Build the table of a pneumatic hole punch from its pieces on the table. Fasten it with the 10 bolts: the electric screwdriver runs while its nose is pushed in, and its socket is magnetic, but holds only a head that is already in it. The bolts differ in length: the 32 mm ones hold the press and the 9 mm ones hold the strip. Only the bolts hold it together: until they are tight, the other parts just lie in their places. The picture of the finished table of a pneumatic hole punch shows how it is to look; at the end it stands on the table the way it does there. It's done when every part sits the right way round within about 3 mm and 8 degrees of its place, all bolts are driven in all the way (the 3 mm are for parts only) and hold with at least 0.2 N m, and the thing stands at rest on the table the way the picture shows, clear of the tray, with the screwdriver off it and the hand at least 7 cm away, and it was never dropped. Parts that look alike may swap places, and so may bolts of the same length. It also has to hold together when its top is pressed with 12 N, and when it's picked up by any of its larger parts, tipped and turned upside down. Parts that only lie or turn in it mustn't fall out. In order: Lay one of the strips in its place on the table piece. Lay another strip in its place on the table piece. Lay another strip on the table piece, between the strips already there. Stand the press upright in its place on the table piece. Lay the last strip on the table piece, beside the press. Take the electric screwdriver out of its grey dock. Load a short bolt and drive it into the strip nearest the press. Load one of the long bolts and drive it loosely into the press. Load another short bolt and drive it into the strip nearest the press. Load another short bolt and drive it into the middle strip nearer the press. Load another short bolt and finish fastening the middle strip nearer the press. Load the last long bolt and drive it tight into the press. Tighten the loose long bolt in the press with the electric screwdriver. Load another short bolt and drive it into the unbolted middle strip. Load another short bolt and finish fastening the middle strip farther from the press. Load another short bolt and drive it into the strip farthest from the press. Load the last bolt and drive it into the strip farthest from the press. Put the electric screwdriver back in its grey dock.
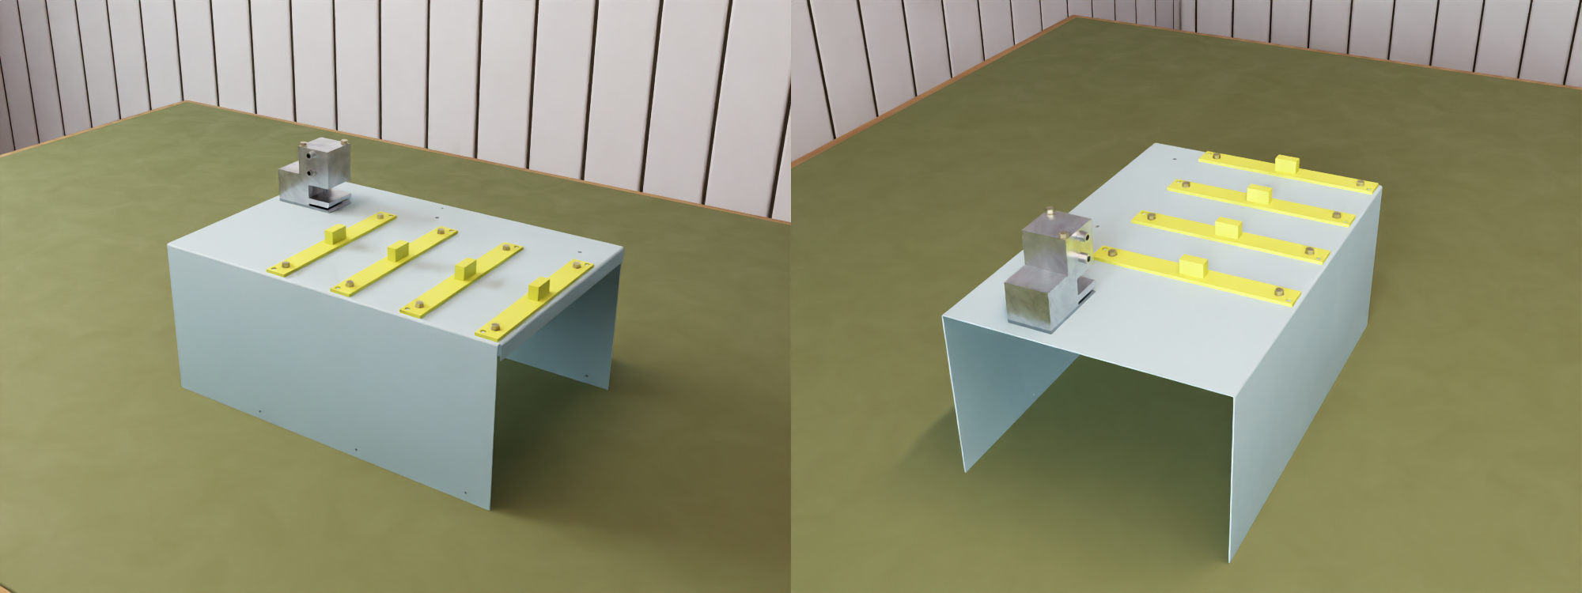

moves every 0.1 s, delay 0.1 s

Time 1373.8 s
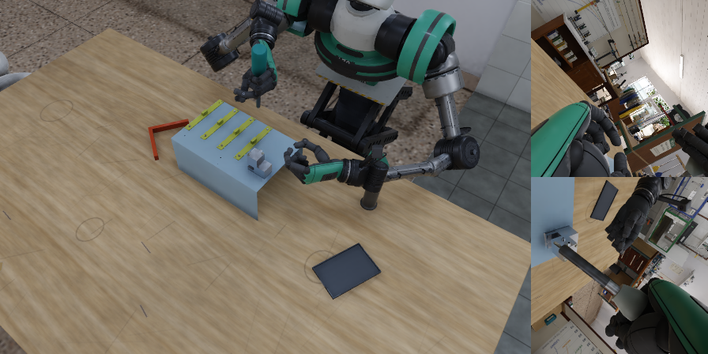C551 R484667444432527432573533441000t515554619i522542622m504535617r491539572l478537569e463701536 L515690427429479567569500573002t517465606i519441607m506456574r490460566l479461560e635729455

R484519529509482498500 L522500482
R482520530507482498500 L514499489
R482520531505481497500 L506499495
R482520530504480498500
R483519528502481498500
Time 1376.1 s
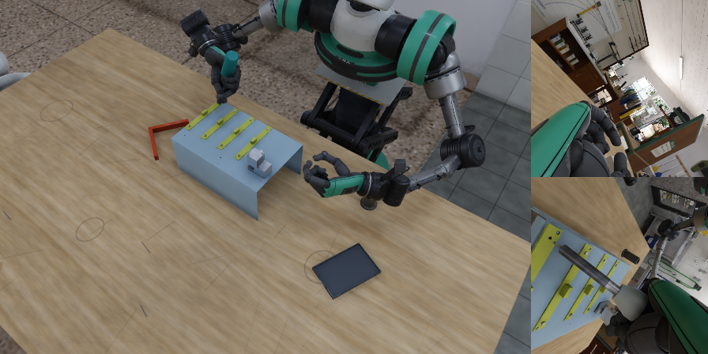C551 R470694472490539408593536505000t515554619i522542622m504535617r491539572l478537569e464717574 L525690418429479567569500572002t517465606i519441607m506456574r490460566l479461560e638728455

hold
hold
hold
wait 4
R500500501
R499503501
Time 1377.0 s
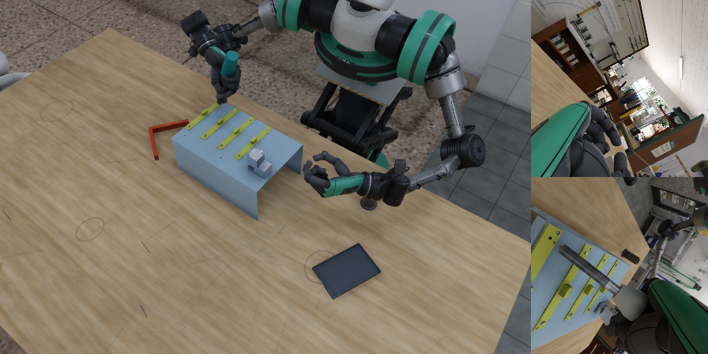C551 R470694472490539408593536505000t515554619i522542622m504535617r491539572l478537569e464717574 L525690418429479567569500572002t517465606i519441607m506456574r490460566l479461560e638728455

R499505501
R500504501
R501502501
R501501501
R501501501
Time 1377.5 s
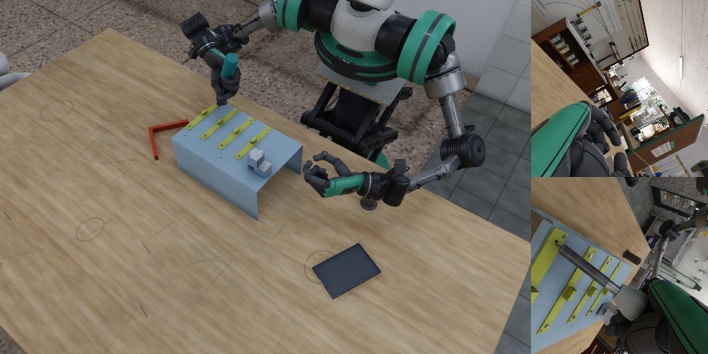C551 R470696473490539408593536505000t515554619i522542622m504535617r491539572l478537569e464718575 L525690418429479567569500572002t517465606i519441607m506456574r490460566l479461560e638728455

R501501500
hold
R500500499500500500500
hold
R501499500
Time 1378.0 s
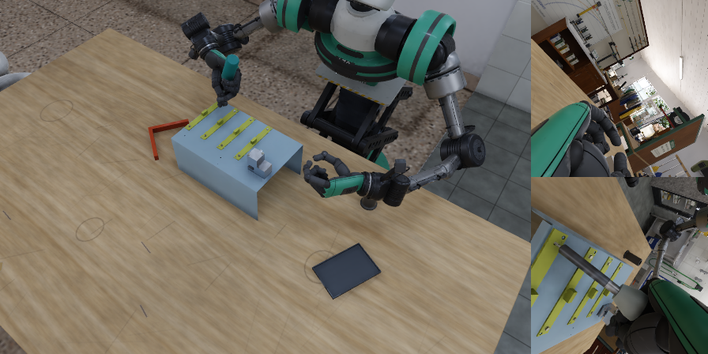C551 R470696472489540409593536505000t515554619i522542622m504535617r491539572l478537569e464718575 L525690418429479567569500572002t517465606i519441607m506456574r490460566l479461560e638728455

R501499499
R501499498
R499497501497500498500
R497494505494500495500
R494492508490500493500
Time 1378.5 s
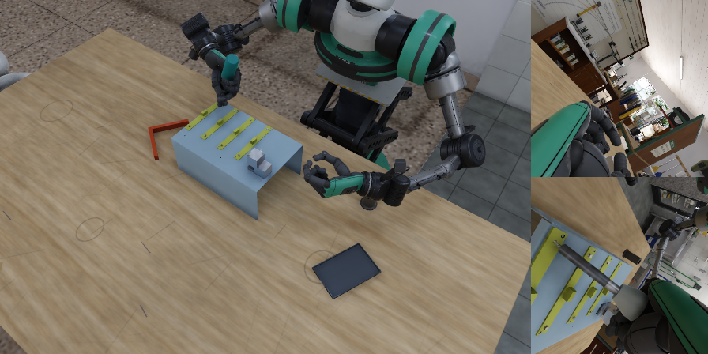C551 R470696472490537408594535504000t515554619i522542622m504535617r491539572l478537569e465718575 L525690418429479567569500572002t517465606i519441607m506456574r490460566l479461560e638728455

R493491510488500491500
R492491511488500491500
R491492512488500491500
R491493512489500491500
R492494512490500492500
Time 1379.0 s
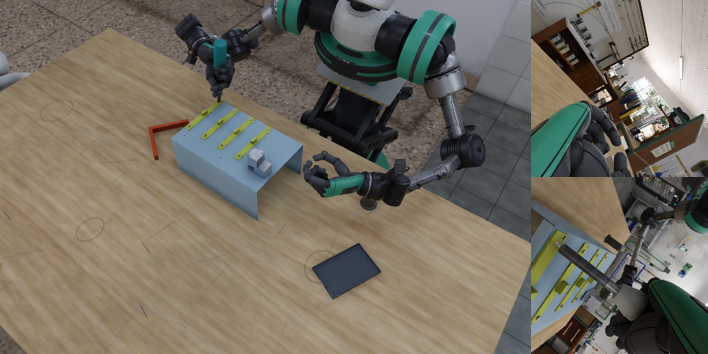C551 R466691478494519402598521498000t515554619i522542622m504535617r491539572l478537569e472726580 L525690418429479567569500572002t517465606i519441607m506456574r490460566l479461560e638728455

R495496509493500495500
R497498506496500497500
R499499503
hold
hold
